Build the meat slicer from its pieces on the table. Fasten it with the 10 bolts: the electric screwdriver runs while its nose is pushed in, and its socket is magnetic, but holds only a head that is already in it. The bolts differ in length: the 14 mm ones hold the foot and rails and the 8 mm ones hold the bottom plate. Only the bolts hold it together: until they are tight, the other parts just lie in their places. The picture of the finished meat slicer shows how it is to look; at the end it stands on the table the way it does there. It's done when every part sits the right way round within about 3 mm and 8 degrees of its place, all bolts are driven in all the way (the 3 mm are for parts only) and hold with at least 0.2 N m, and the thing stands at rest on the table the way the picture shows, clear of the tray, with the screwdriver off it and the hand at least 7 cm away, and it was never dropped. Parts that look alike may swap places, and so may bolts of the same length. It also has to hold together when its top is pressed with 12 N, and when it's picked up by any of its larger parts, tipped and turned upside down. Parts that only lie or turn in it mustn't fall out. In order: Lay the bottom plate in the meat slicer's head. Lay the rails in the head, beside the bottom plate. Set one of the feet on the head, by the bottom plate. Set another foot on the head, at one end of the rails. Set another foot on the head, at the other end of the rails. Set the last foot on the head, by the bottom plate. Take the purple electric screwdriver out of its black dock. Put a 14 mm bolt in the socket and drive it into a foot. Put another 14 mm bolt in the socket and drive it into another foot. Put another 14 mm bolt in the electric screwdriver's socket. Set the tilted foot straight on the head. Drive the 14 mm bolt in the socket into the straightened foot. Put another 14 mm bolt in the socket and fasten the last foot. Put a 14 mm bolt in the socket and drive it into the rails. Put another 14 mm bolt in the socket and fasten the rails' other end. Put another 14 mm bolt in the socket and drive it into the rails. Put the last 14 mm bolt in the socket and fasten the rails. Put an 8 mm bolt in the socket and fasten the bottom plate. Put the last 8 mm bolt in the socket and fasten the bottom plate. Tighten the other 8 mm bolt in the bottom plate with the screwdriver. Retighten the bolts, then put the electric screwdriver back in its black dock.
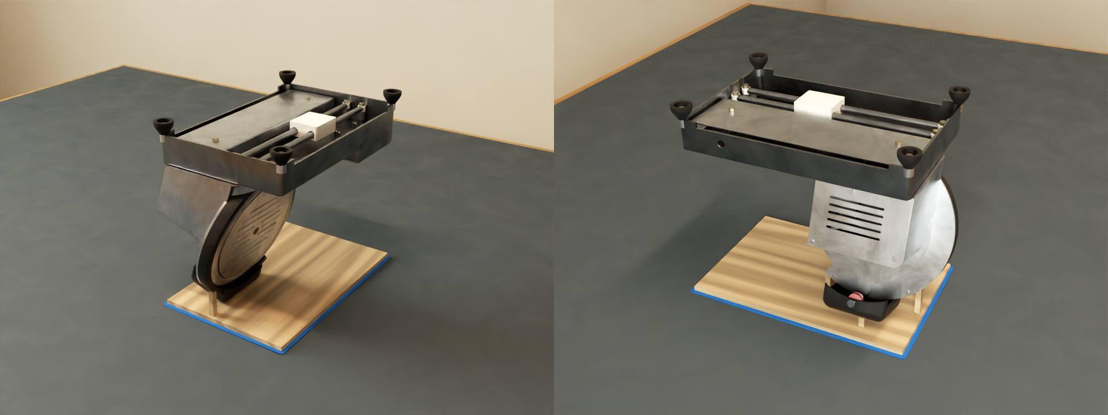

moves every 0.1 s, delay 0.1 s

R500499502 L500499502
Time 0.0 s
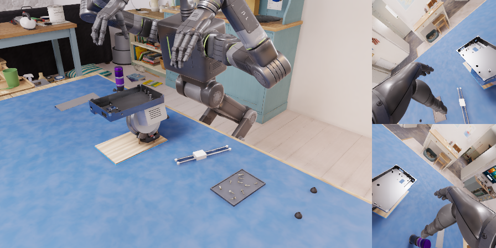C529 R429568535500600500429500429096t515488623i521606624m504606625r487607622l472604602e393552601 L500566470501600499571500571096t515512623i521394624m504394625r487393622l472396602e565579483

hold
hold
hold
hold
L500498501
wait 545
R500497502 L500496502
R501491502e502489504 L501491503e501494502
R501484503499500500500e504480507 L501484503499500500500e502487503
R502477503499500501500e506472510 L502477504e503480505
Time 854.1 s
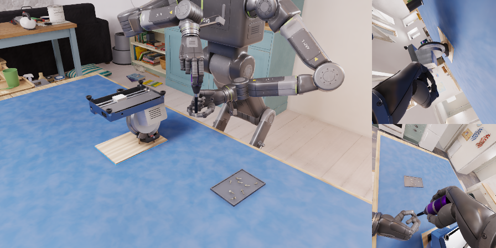C529 R506590489502600499506499400028t515527624i523571624m505570625r490543556l478542551e443558563 L506625488458520411590500457000t518459606i519447607m507456567r490458559l479460553e619591498

L501505504
L502504505
L502502504
hold
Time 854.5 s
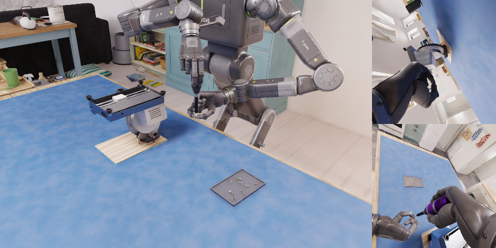C529 R506590489502600499506499400028t515527624i523571624m505570625r490543556l478542551e443558563 L507627489458520411590500457000t518459606i519447607m507456567r490458559l479460553e619592499

hold
L499499501
hold
hold
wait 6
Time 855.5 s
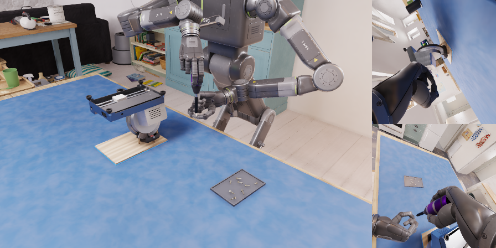C529 R506590489502600499506499400028t515527624i523571624m505570625r490543556l478542551e443558563 L507627489458520411590500457000t518459606i519447607m507456567r490458559l479460553e619592500

hold
hold
hold
hold
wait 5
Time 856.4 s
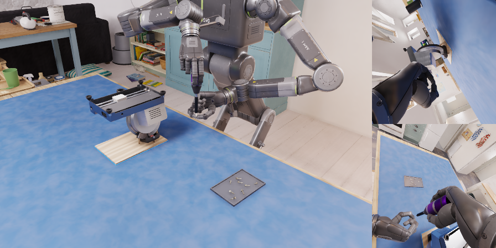C529 R506590489502600499506499400028t515527624i523571624m505570625r490543556l478542551e443558563 L507627489458520411590500457000t518459606i519447607m507456567r490458559l479460553e619592500

hold
hold
hold
Rm500485495
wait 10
Ri499485496
hold
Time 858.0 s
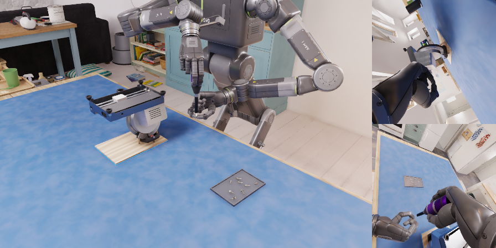C529 R506590489502600499506499400028t515527624i523571625m505570625r490543556l478542551e443558563 L507627489458520411590500457000t518459606i519447607m507456567r490458559l479460553e619592500

hold
hold
hold
hold
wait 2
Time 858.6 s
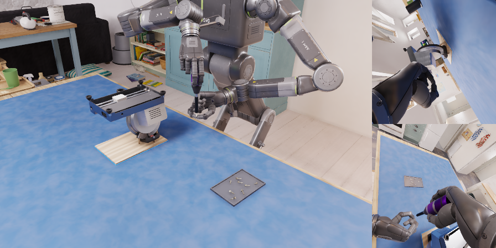C529 R506590489502600499506499400028t515527624i524570625m505570625r490543556l478542551e443558563 L507627489458520411590500457000t518459606i519447607m507456567r490458559l479460553e619592500

hold
hold
Ri497485496
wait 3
R499497501m501485494 L500499501r500501501l500500501
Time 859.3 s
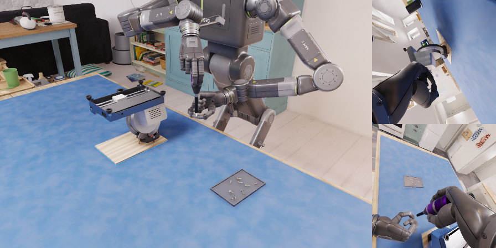C529 R506590489502600499506499400028t515527624i523571625m505570625r490543556l478542551e443558563 L507627489458520411590500457000t518459606i519447607m507456567r490458559l479460553e619592500

R498494502 L502500502500500499500t500502500i500498501m500500502r500500502l500500502
R495489504499498499500 L505501501500501495500t500506501i499494501m500502504r500499503l500500503
R490485509497497497500 L508504498500503490500t500507501i499493501m500502504r500499504l500500503
R482481515496495495500 L511507490501505484500m500501504r500500502l500500503
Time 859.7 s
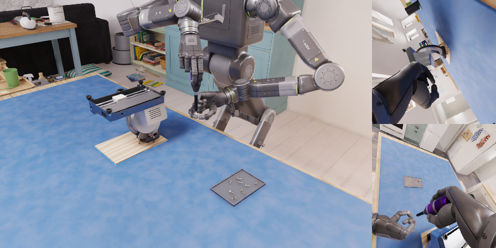C529 R505588489503600498508498400028t515527624i523571625m506570625r490543556l478542551e442558563 L508628489458522412590496457000t518463606i519443608m507458570r490458562l479460556e620592499

R473479521495493493500 L514511482503506477500t500503500r500500502
R467478525494491492500 L516513475505506472500r500501501
R466479526495491491500 L516512472507506471500m500499501l500501501
R468480525496492490500 L515511472509505472500r500501501
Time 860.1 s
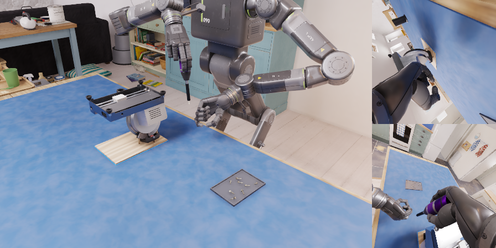C529 R495580497512599492517490402028t515527624i523571625m506570625r490543556l478542551e432559576 L514633481461538416581470449003t518467606i518439608m507458573r490458564l478460558e620580489

R471480522498493491500 L515509473512504475500e489463472
R474481520500493492500e485496530 L513507475515503478500m499499501r500501501l501501501
R477482518502494494500 L513504475517503480500
R478483516503495495500 L511502476518503483500r500501501
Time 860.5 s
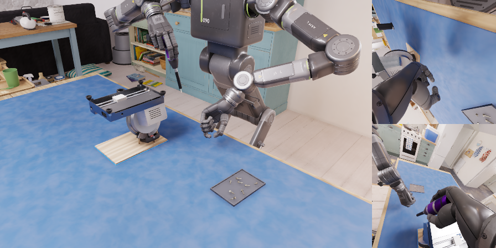C529 R484573506525596491525485404028t515527624i523571625m506570625r490543556l478542551e423560591 L520638471473562426565455438004t518467606i518439608m506457574r490459565l479461559e617566478

R479485515503495497500 L511500477519503485500
R478486515503496499500t504531488m499485494 L511499476521504486500
R477487515503496501500 L513499474522506488500e491500495
R476488515503496503500 L514499472523507490500
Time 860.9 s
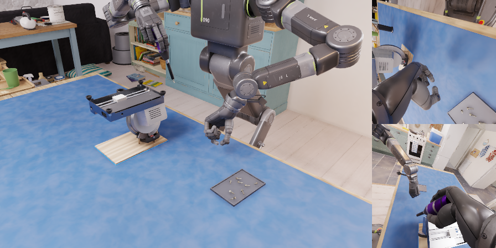C529 R476568511528596497531488406028t515527624i523571625m506570625r490543556l478542551e420557597 L526639461485583447552461424004t518467606i518439608m506457574r490460566l479461560e613559474

R473489515502496507500 L518499470525509490500
R470490516500495511500t503531488 L519499466525512491500
R468493517499495513500 L521502467525514492500
R469497516499495513500 L520506469522514493500
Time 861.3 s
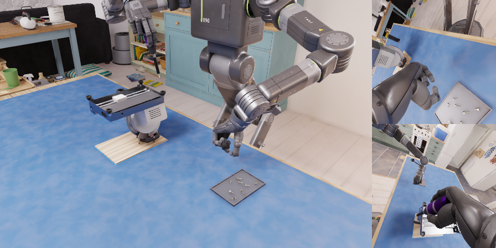C529 R464564517518598500537493408028t516527624i523571625m505570625r490543556l478542551e418553602 L533640448492597479537484408004t518467606i518439608m506457574r490460566l479461560e606562471

R474501513499496512500 L518509474517512493500
R482505509499497509500 L513511482511508495500
R490507507499498506500 L509511490506505496500
R496507504 L505510497
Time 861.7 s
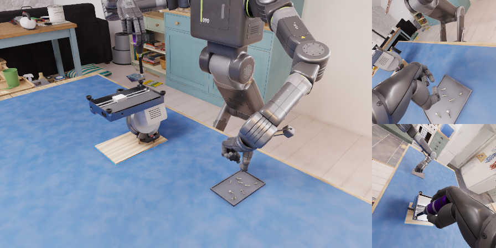C529 R454566521503600499543497410028t516527624i523571625m505570625r490543556l478542551e416551608 L540644439497600502523503403004t518467606i518439608m506457574r490460566l479461560e589568468

R499504503t502531488 L502507501
R500501501
R500499501
L500499501
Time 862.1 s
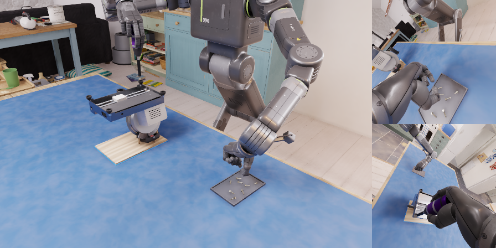C529 R453568521502600499543498410028t515527624i523571625m505570625r490543556l478542551e416552609 L541646439498600503522504402004t518467606i518439608m506457574r490460566l479461560e584570468

L500499501500500500500
hold
hold
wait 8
Rt502531488
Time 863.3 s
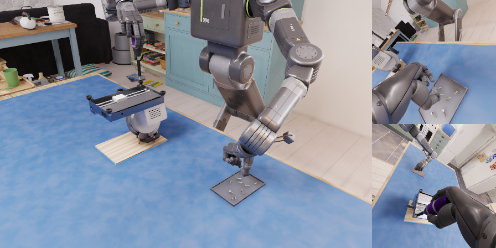C529 R453568521502600499543498410028t515527624i523571625m505570625r490543556l478542551e416552609 L541647439498600503522504402004t518467606i518439608m506457574r490460566l479461560e584570468

hold
hold
hold
hold
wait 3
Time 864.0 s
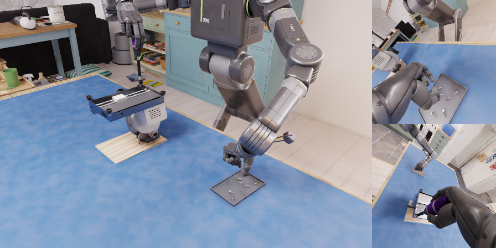C529 R453568521502600499543498410028t515527624i523571625m505570625r490543556l478542551e416552609 L541647439498600503522504402004t518467606i518439608m506457574r490460566l479461560e584570468

hold
hold
hold
hold
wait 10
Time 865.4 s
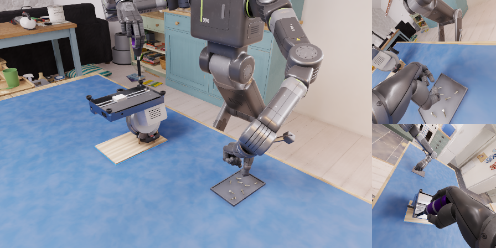C529 R453568521502600499543498410028t515527624i523571625m505570625r490543556l478542551e416552609 L541647439498600504522504402004t518467606i518439608m506457574r490460566l479461560e584570468

Rt502531488
hold
hold
hold
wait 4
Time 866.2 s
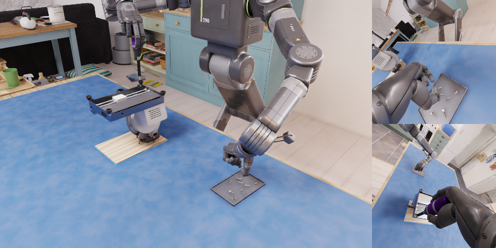C529 R453568521502600499543498410028t515527624i523571625m505570625r490543556l478542551e416552609 L541647439498600504522504402004t518467606i518439608m506457574r490460566l479461560e584570468

hold
hold
hold
hold
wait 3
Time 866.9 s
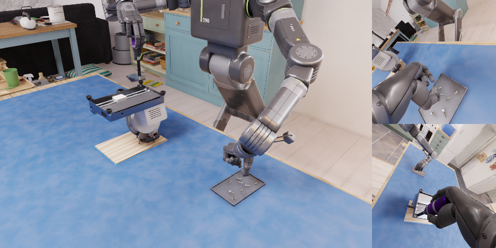C529 R453568521502600499543498410028t515527624i523571625m505570625r490543556l478542551e416552609 L541647439498600504522504402004t518467606i518439608m506457574r490460566l479461560e584570468

hold
hold
hold
hold
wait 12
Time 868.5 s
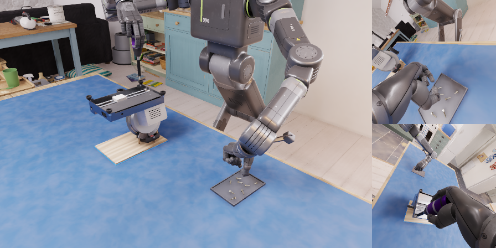C529 R453568521502600499543498410028t515527624i523571625m505570625r490543556l478542551e416552609 L541647439498600504522504402004t518467606i518439608m506457574r490460566l479461560e584570468

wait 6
R501500502
R501503503
R501503503
R501501503
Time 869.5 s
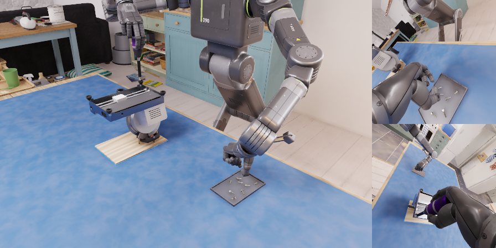C529 R454569522502600499543498410028t515527624i523571625m505570625r490543556l478542551e416553609 L541647439498600504522504402004t518467606i518439608m506457574r490460566l479461560e584570468

R501500502
hold
hold
hold
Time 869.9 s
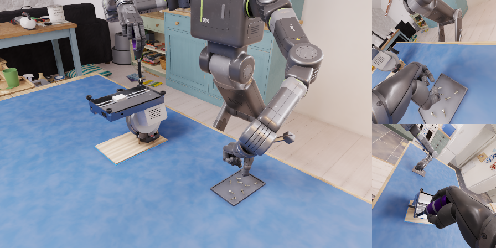C529 R454570522502600499543498410028t515527624i523571625m505570625r490543556l478542551e416553610 L541647439498600504522504402004t518467606i518439608m506457574r490460566l479461560e584570468

R500499502
hold
R500499502
R500499501
hold
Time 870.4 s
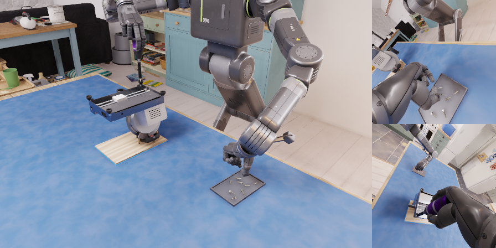C529 R454570522502600499543498410028t515527624i523571625m505570625r490543556l478542551e416554610 L541647439498600503522504402004t518467606i518439608m506457574r490460566l479461560e584570468

hold
R500499502t503531488
hold
hold
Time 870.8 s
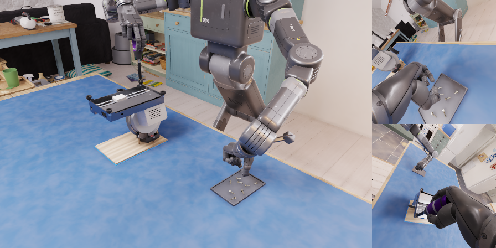C529 R454571522502600499543498410028t515527624i523571625m505570625r490543556l478542551e416554610 L541647439498600504522504402004t518467606i518439608m506457574r490460566l479461560e584570468

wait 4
Re505517494
hold
R500498501500500499500
hold
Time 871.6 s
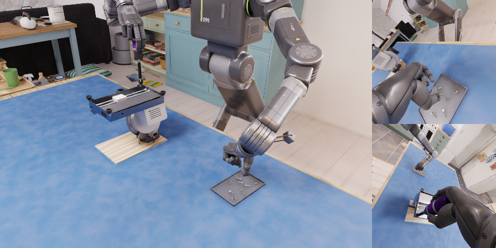C529 R454571522502600499543498410028t515527624i523571625m505570625r490543556l478542551e418558608 L541646439498600504522504402004t518467606i518439608m506457574r490460566l479461560e584570468

hold
R501498502
hold
hold
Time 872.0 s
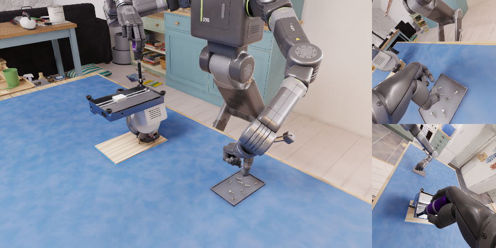C529 R454571522503600499543498410028t515527624i523571625m505570625r490543556l478542551e418558608 L541647439499600504522504402004t518467606i518439608m506457574r490460566l479461560e584570468

R500499502
hold
R500499502
hold
R500499501
hold
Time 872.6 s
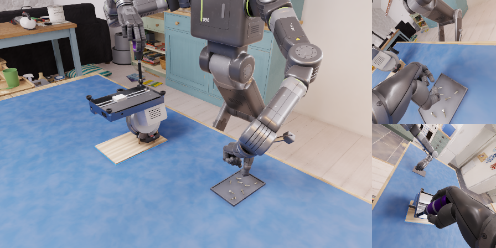C529 R454571522503600499543498410028t515527624i523571625m505570625r490543556l478542551e418558608 L541647439498600503522504402004t518467606i518439608m506457574r490460566l479461560e584570468

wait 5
Re501507498
hold
hold
hold
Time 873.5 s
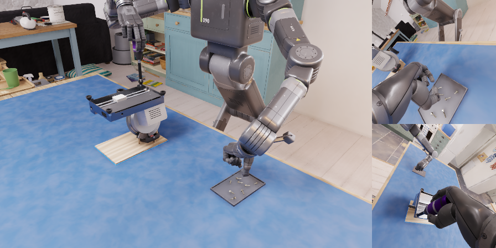C529 R454571522503600499543498410028t515527624i523571625m505570625r490543556l478542551e418560608 L541647439499600503522504402004t518467606i518439608m506457574r490460566l479461560e584570468

hold
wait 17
R500497501
R500496501
R500496501
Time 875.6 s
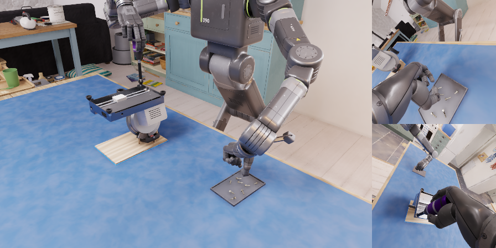C529 R454571522503600499543498410028t515527624i523571625m505570625r490543556l478542551e418560608 L541647439498600504522504402004t518467606i518439608m506457574r490460566l479461560e584570468

hold
R500498502
R500499502
hold
hold
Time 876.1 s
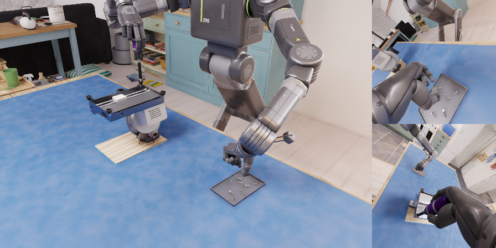C529 R454571522503600499543498410028t515527624i523571625m505570625r490543556l478542551e418560607 L541647439498600503522504402004t518467606i518439608m506457574r490460566l479461560e584570468

R500499501
hold
R500500502
R500499502
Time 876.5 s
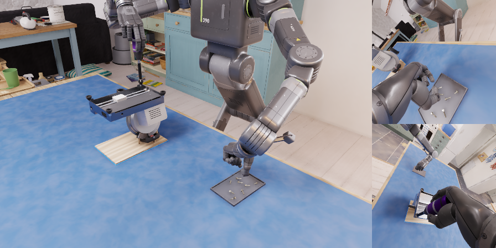C529 R454571521503600499543498410028t515527624i523571625m505570625r490543556l478542551e418560607 L541647439498600503522504402004t518467606i518439608m506457574r490460566l479461560e584570468

hold
hold
hold
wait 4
Re504510496
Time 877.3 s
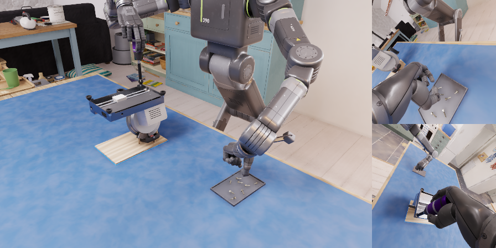C529 R454571522503600499543498410028t515527624i523571625m505570625r490543556l478542551e418560608 L541647439498600504522504402004t518467606i518439608m506457574r490460566l479461560e584570468

hold
hold
hold
R500499502
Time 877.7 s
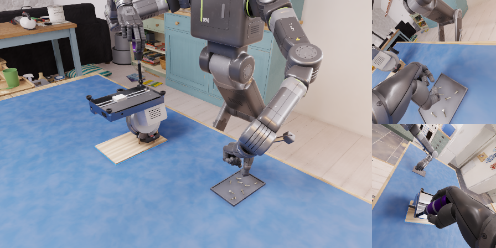C529 R454571522503600499543498410028t515527624i523571625m505570625r490543556l478542551e419563607 L541647439498600504522504402004t518467606i518439608m506457574r490460566l479461560e584570468

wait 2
R500499501
R500500501
R501501502
hold
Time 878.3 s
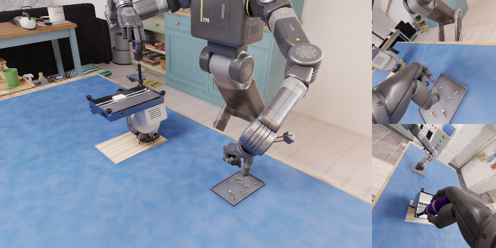C529 R454572521503600499543498410028t515527624i523571625m505570625r490543556l478542551e419563607 L541647439498600504522504402004t518467606i518439608m506457574r490460566l479461560e584570468

hold
hold
hold
R500499502
hold
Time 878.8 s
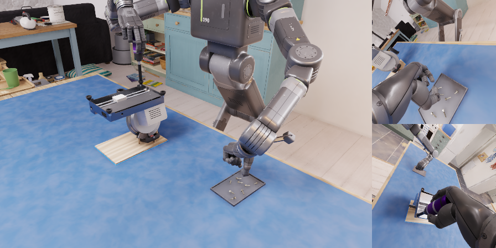C529 R454572522503600499543498410028t515527624i523571625m505570625r490543556l478542551e419563607 L541647439498600503522504402004t518467606i518439608m506457574r490460566l479461560e584570468

hold
hold
hold
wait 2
Re502506498
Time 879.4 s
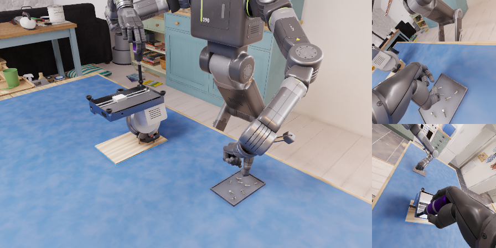C529 R454573522503600499543498410028t515527624i523571625m505570625r490543556l478542551e419563607 L541647439498600504522504402004t518467606i518439608m506457574r490460566l479461560e584570468

hold
Rt504530489
R500498501
Rm500485494
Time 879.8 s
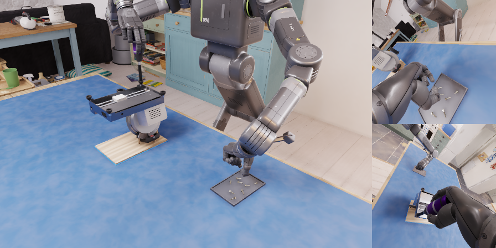C529 R454573522503600499543498410028t515527624i523571625m505570625r490543556l478542551e420565606 L541647439498600504522504402004t518467606i518439608m506457574r490460566l479461560e584570468

hold
R500499502t502531489
hold
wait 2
Rt502531488
